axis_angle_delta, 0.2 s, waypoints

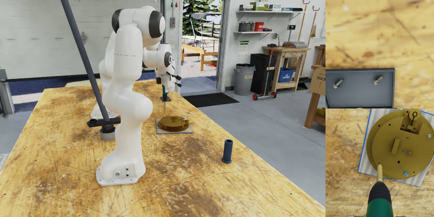R 381 84 235, 3 0 -100, 0 -100 0, 30. L 558 498 68, -3 0 -100, -11 -99 0, 14. Camera -75 -1236 654, 29 88 -37, 95 -32 0

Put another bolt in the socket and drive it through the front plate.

right position: 0.0 0.0 0.1; rotation: 0.95 0.31 -0.10 0.3; gripper: 0.1
left position: 0.1 0.5 -1.3; rotation: -0.07 -0.77 -0.63 2.0; gripper: 2.4
